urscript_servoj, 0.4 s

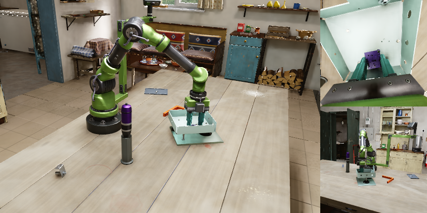R joints 15 32 33 102 -41 62 68, 417 71 838, 0 -3 -100, 82 57 -2, 40. Camera 668 -895 1361, -36 84 -41, 91 41 4
servoj([0.2701, 0.5627, 0.5837, 1.7840, -0.7100, 1.0896, 1.1836])
rq_move(148)

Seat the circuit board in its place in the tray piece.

servoj([0.3108, 0.5687, 0.6038, 1.7936, -0.6673, 1.0581, 1.1536])
rq_move(156)
